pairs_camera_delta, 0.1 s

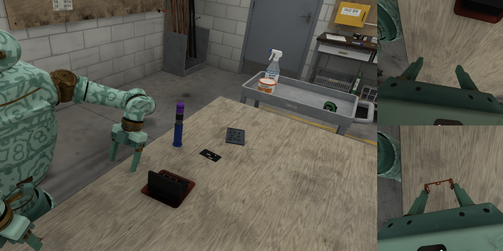R -420 300 731, 8 70 71, 96 14 -24, 64. L -218 124 943, -26 94 21, 86 32 -39, 80. Base. Camera 784, 9 -86 -50

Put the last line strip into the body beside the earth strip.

R: position x=+20 y=-40 z=+30 rotation rx=+5.5 ry=+5.3 rz=+1.4 grip=-4 | L: position x=-35 y=-4 z=-31 rotation rx=-4.3 ry=-0.8 rz=+2.6
